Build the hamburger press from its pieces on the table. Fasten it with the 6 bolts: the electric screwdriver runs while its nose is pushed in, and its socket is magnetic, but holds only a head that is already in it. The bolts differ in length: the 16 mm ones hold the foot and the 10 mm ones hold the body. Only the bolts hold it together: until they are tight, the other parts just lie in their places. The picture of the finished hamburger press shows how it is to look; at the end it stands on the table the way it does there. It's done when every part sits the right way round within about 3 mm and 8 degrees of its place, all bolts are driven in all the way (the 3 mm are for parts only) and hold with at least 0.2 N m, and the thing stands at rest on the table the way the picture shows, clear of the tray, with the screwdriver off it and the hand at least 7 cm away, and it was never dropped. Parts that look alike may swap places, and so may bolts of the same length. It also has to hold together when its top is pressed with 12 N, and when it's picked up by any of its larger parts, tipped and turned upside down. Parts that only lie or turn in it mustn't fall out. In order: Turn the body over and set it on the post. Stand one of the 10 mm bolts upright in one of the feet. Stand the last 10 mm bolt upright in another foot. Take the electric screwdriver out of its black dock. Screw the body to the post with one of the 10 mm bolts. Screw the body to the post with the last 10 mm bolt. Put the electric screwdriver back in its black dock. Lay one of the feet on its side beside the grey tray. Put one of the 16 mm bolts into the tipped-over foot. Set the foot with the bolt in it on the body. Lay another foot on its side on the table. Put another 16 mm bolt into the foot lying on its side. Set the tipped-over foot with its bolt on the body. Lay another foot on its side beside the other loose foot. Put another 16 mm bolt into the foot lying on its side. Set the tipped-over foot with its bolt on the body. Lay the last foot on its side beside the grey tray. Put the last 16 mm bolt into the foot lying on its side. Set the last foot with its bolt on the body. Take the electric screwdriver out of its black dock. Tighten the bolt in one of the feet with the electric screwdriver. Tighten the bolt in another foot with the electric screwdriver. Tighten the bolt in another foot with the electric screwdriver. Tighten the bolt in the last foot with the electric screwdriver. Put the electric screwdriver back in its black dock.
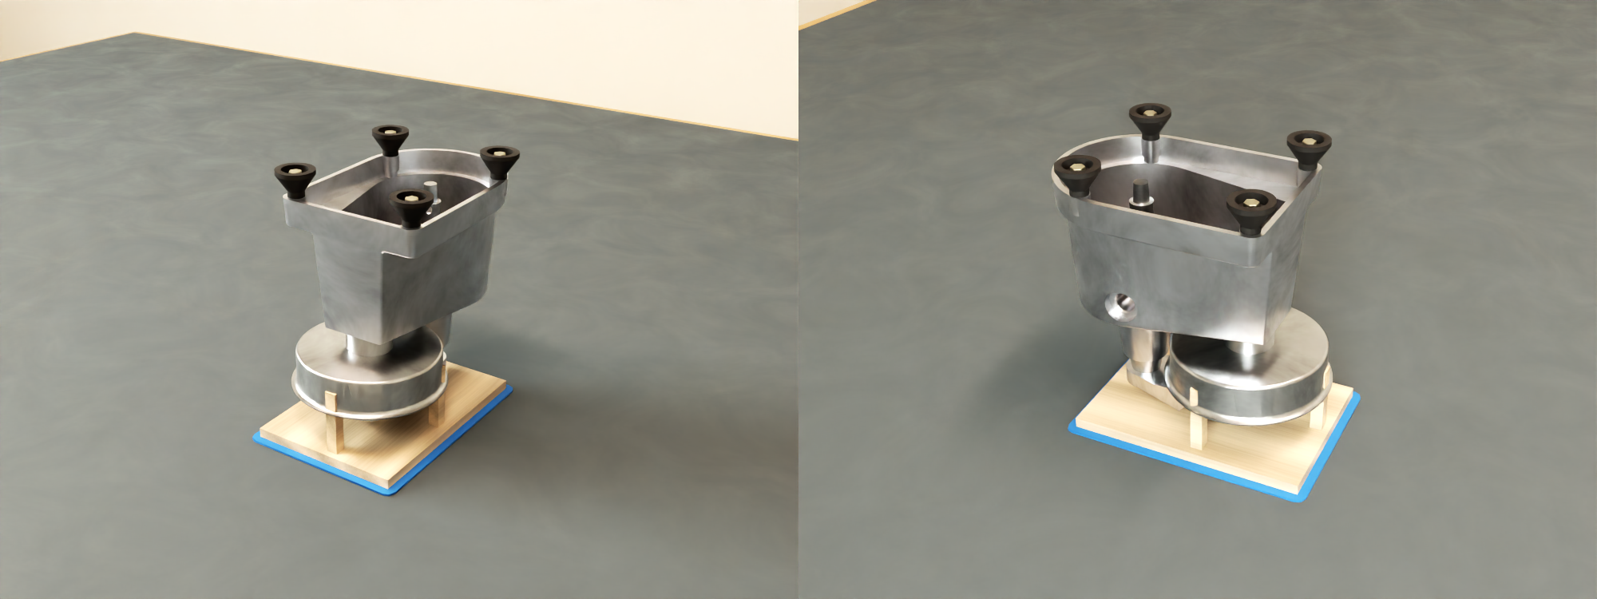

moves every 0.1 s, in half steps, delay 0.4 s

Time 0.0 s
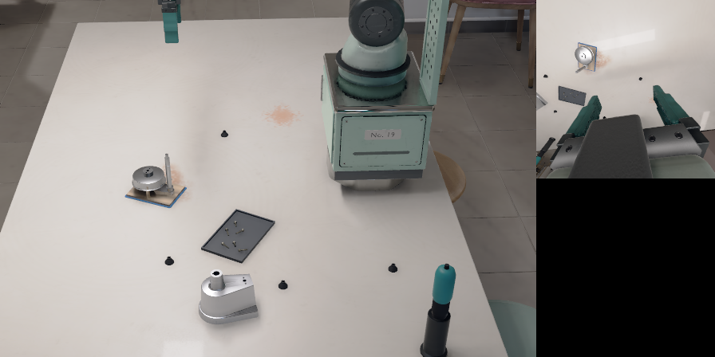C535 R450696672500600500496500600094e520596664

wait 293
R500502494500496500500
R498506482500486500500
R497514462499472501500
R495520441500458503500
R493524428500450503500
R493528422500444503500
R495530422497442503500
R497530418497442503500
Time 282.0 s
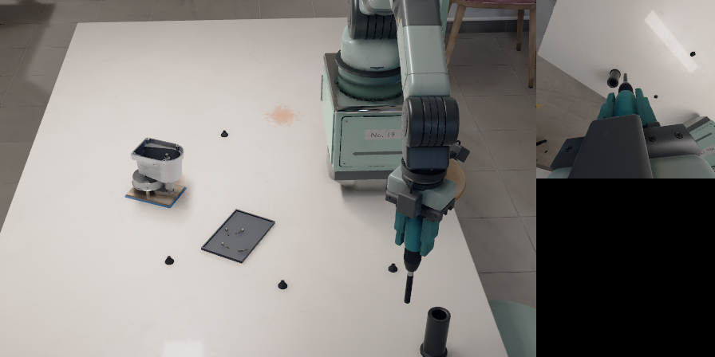C535 R564715508500600500419500559034e561626584

R503570500
R500564500
R501552501
R500534500
R500514500
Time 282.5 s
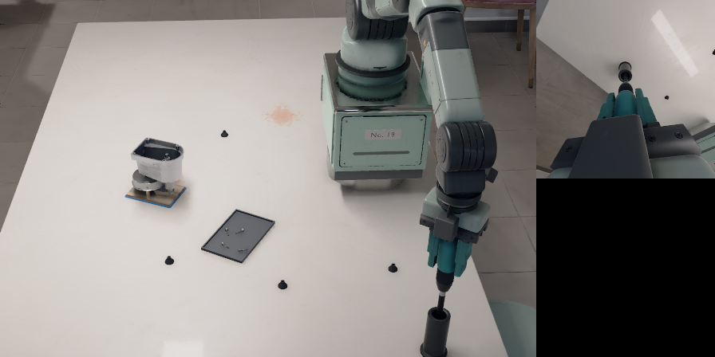C535 R575727507500600499415500553034e568632581

R500504500
hold
hold
hold
hold
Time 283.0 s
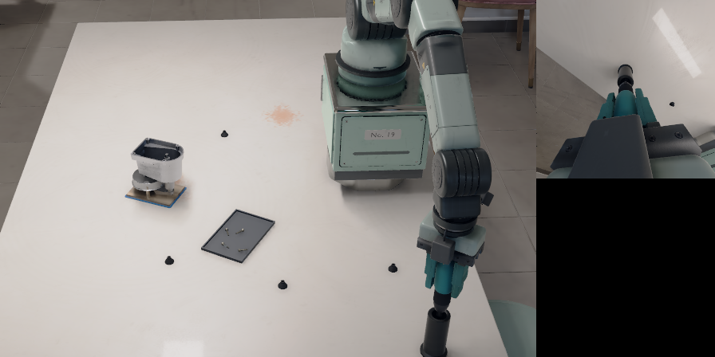C535 R576737507500600499415500553034e568637578

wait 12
R500500500
R500504500
R499506499
R499508499
R497508497
R499510499
R499508499
R500508500
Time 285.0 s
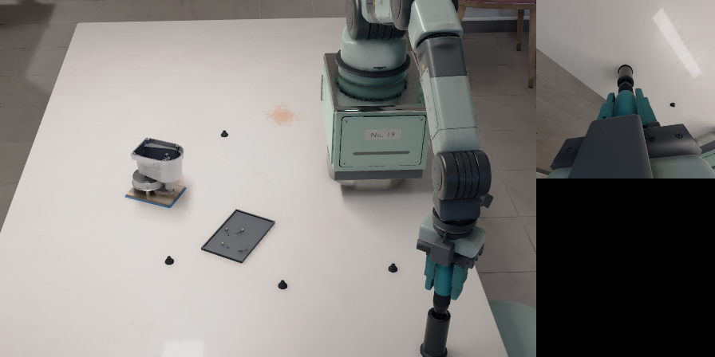C535 R576738507500600499415500553034e568638578

R500508500
R501508501
hold
R500502500
R500504500
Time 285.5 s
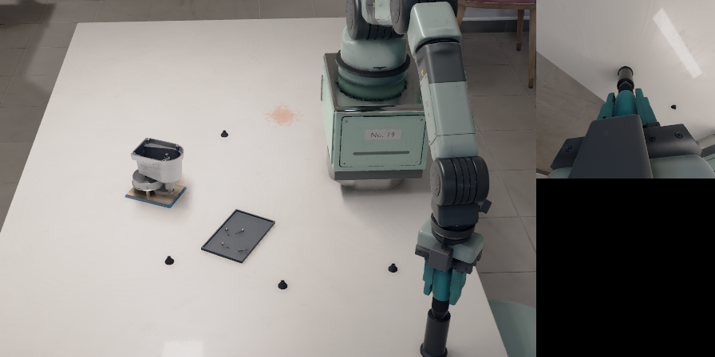C535 R575740507500600499415500553034e568639577

R500504500
R500504500
R499504499
R500498500
hold
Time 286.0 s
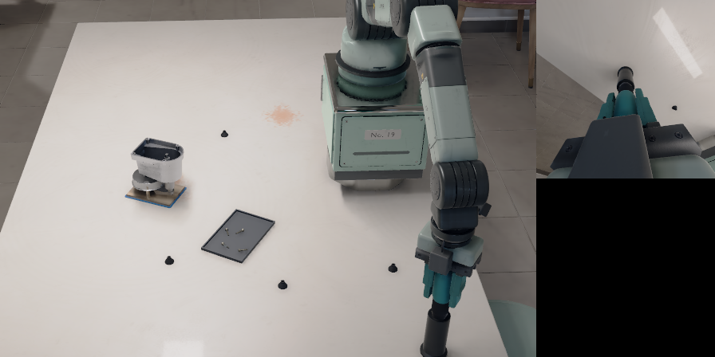C535 R575742507500600500415500553034e568640576

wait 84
R500500500500500500531
hold
hold
hold
hold
hold
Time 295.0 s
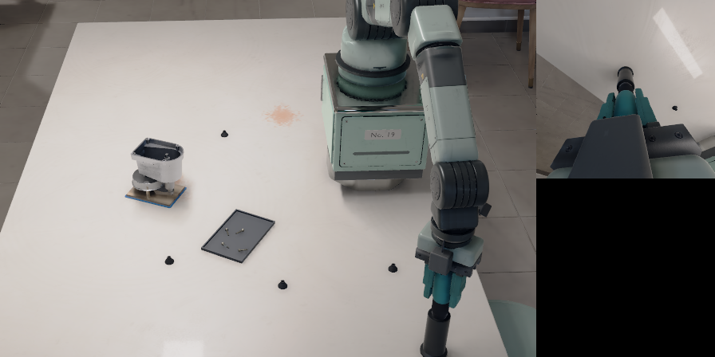C535 R575742507500600499415500553034e568640576

R500496500
R499482499
R497460500
R499430501
R499412510503502497500
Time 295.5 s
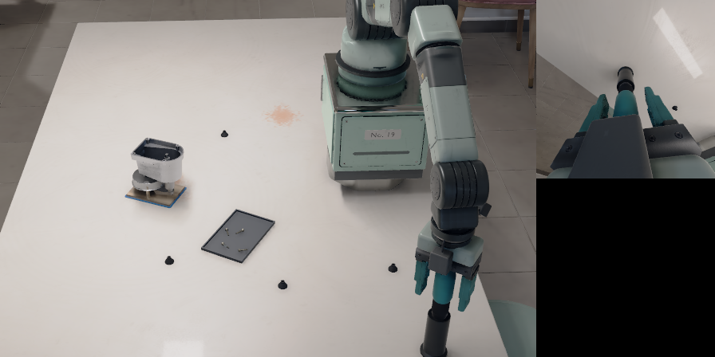C535 R575742507500600499415500553065e568640576

R497414527509510487500
R493428546513520477500
R490438564520528467500
R490448575522532461468
R488462581525534458500
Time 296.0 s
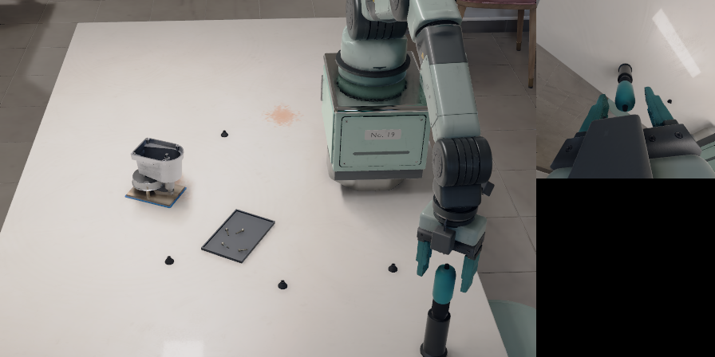C535 R575729508501600500416501554065e567633580

R491476581525534458500
R488486581527536456500
R488492578527536456500
R487496576527534456500
R486500574525534458500
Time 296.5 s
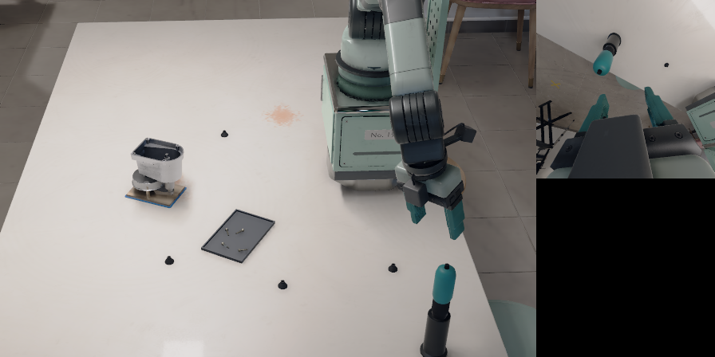C535 R573714523530595512432512573065e553621589

R486516569522532461500
R490538558519526468500
R491566548516520474500e448544482
R492586539513518477500
R491596530511516483500
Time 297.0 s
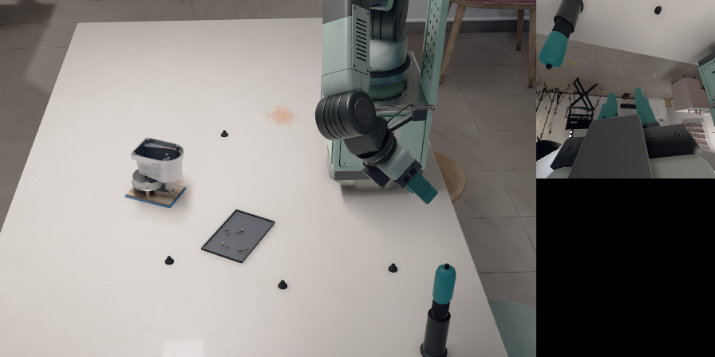C535 R570712543566573516464513592033e536616596

R491600524509514484500
R494602521508510486500
R494606521507510487500
R494604519507510490500
R495598517507510490500
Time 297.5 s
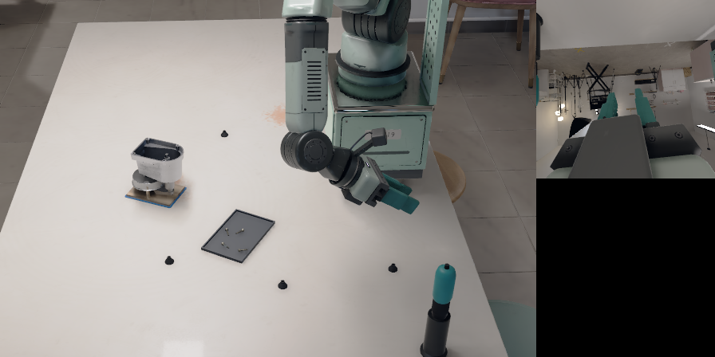C535 R567729555584554510485507599033e521628593

R496590516505508491500e477590484
R498574511
R499552504501502499500
R499532501
R500514500
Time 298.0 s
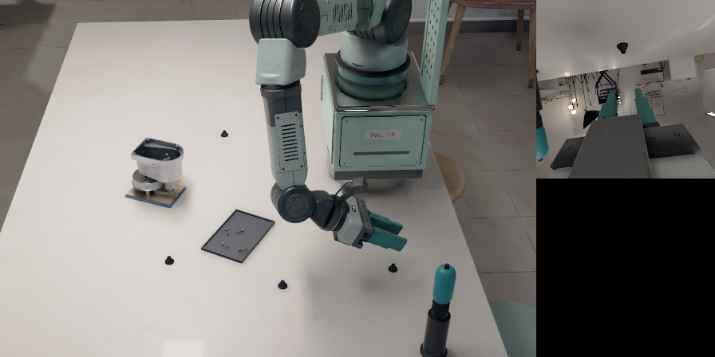C535 R566755560590543505494501600033e509654587

hold
hold
hold
hold
hold
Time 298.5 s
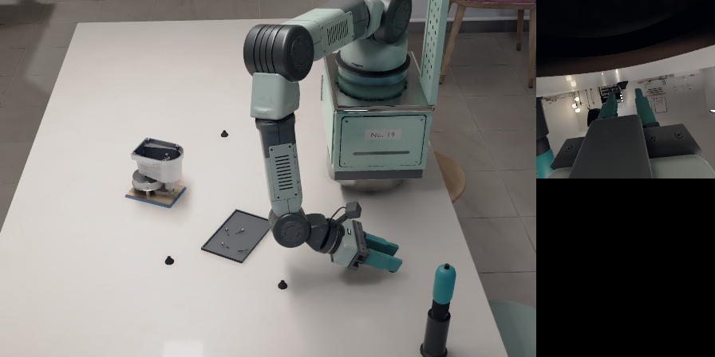C535 R566767562591541504496500600033e507666585

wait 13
R500504500
R501508499
R501510499
R500510500
R500510500
R500508500
R500506500
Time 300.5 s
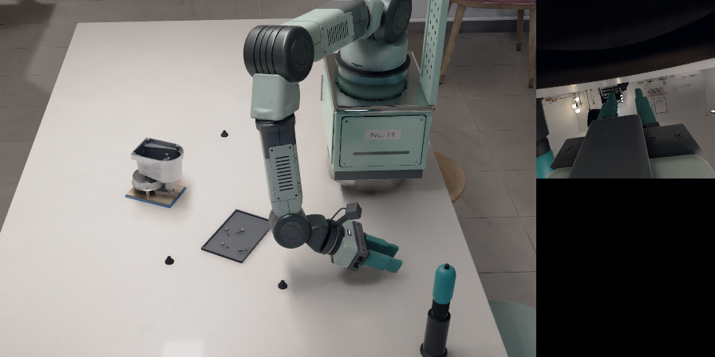C535 R566768562591541504496500600033e508667585

R500504500
R500504500
R500504500
R501504501
R501504501
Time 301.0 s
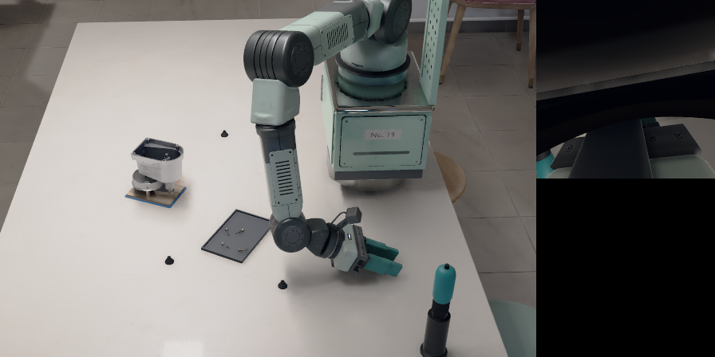C535 R566770562591541504496500600033e507669584

R500500500
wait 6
R501500501500500500496
hold
R500500500500500500496
hold
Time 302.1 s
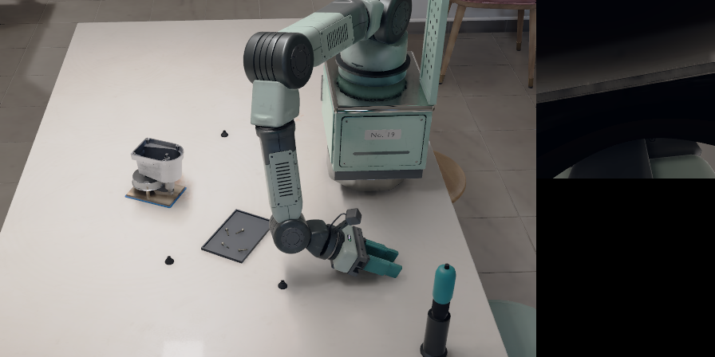C535 R566771562591541504496500600034e507669584

R500500500500500500496
hold
R500500500500500500496
hold
R500500500500500500496
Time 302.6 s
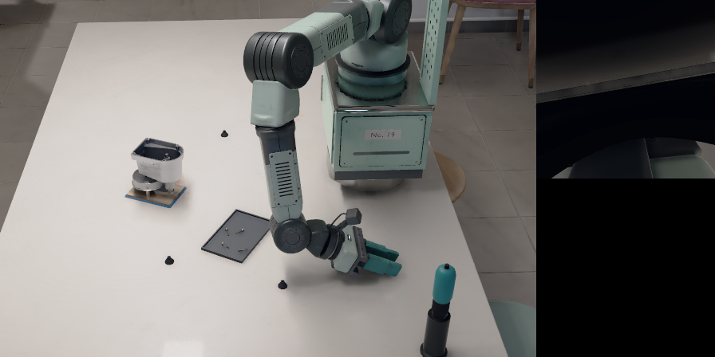C535 R566771562591541503496500600022e507669584

hold
hold
hold
hold
hold
hold
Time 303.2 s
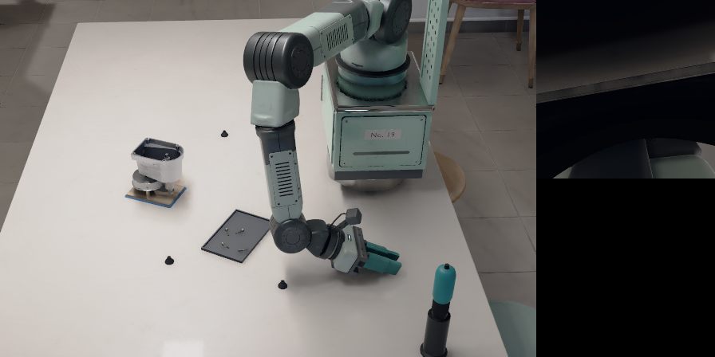C535 R566771562591541503496500600018e507669584

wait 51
R497494500500500503500
R494480500
R482472499502504513500
R462474500505506527500
R438484500507508542500
R424498500508510551500
R415506501507512558500
R414508505508512559500
R413506506508512559500
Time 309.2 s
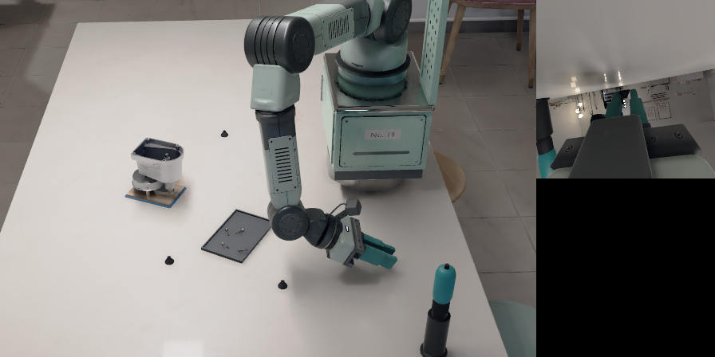C535 R562766562587549502499498600018e508660585

R410504509510514560500
R411504511509514558500
R410502515508512559500
R407502518510512560500
R410500518511512559500
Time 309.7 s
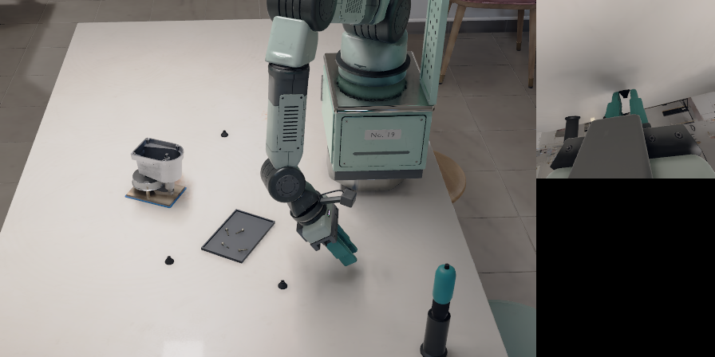C535 R541767563554584499511494599018e519640587

R416502515508512556500
R426508513506510549500
R445516512506508538500
R469526507504504522500
R487528505
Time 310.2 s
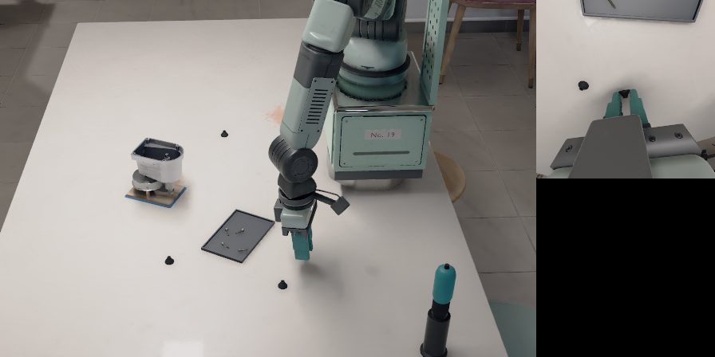C535 R518767567506600503526496596018e538633583

R496520502
R500510500500500500500
hold
hold
hold
